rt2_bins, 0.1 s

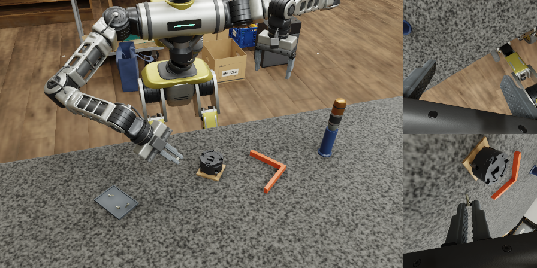R 493 -113 120, 12 67 -74, -49 68 54, 8. L 314 249 268, 0 0 -100, -71 -71 0, 96. Base. Camera 1242 -236 842, -74 20 -64, 25 97 1

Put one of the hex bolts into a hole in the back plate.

0 127 136 127 132 111 144 254 128 128 128 128 128 128 33 128 128 128
